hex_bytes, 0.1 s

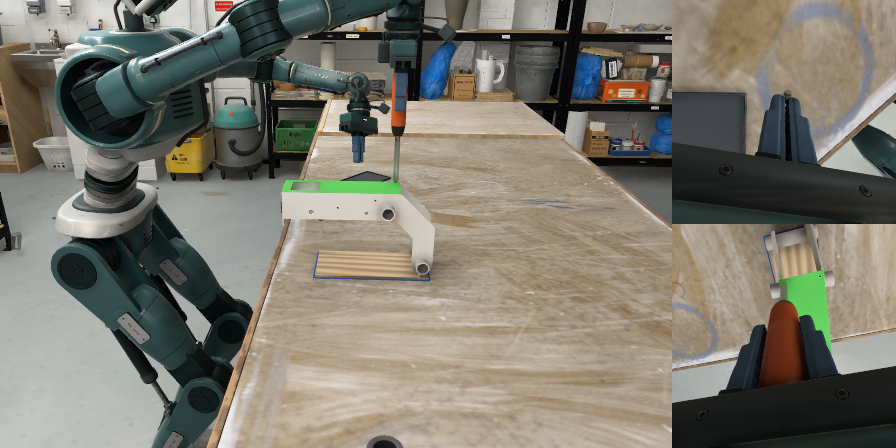R 125 216 1120, 0 100 0, -4 0 -100, 29. L 64 458 1560, -1 91 -42, -74 -29 -60, 2. Base. Camera 560, 0 39 92, 100 0 0

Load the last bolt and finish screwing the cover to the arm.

800800800800800800FF28B18ED85377D8978B5FFF800800800
